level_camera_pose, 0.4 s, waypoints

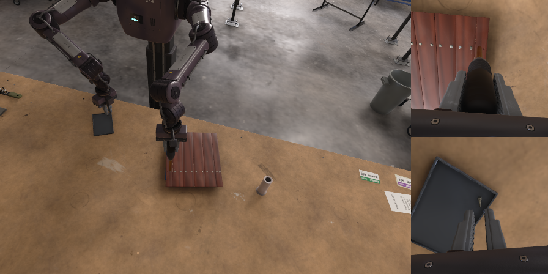R -384 991 935, 0 100 0, 59 0 81, 13. L -35 818 600, 0 100 0, -100 0 -5, 33. Base. Camera 1038, 10 77 63, 99 -12 0
R404748484500600500559500581013 L491705400500600500400500495033 B500500500

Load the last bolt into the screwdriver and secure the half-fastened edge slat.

L491705400500600500400500495001
